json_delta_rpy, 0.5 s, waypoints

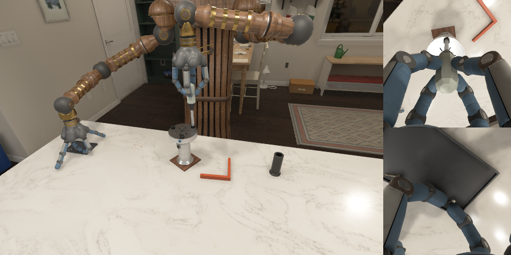R 652 -582 763, 0 0 -100, 27 96 0, 8, tips 0 -14 162, 146 0 157, 0 14 162, -145 0 159. L 607 22 1115, 1 1 -100, 0 100 1, 27, tips 0 22 178, 24 -1 177, -1 -24 178, -23 0 177. Base. Camera 1384 189 1434, -83 -18 -53, -19 98 -5

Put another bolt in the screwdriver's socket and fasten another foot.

{"right": {"position": {"x": -0.1, "y": -0.2, "z": -3.0}, "grip": 0.00, "thumb": {"thumb_x": 0.0, "thumb_y": 3.7, "thumb_z": 0.8}, "index": {"index_x": 0.0, "index_y": 0.0, "index_z": -0.1}, "middle": {"middle_x": 0.0, "middle_y": -4.1, "middle_z": 0.8}, "ring": {"ring_x": -2.4, "ring_y": 0.0, "ring_z": -1.7}}, "left": {"position": {"x": 0.4, "y": 0.1, "z": -6.8}, "rotation": {"roll": 0.1, "pitch": 0.2, "yaw": 0.0}, "grip": 0.06, "thumb": {"thumb_x": 0.0, "thumb_y": -23.1, "thumb_z": -13.1}, "index": {"index_x": -30.5, "index_y": 0.0, "index_z": -18.8}, "middle": {"middle_x": 0.8, "middle_y": 32.0, "middle_z": -20.0}, "ring": {"ring_x": 30.9, "ring_y": 0.0, "ring_z": -20.0}}, "base": {"forward": 0.1, "left": 0.1, "turn_left": 0.0}}
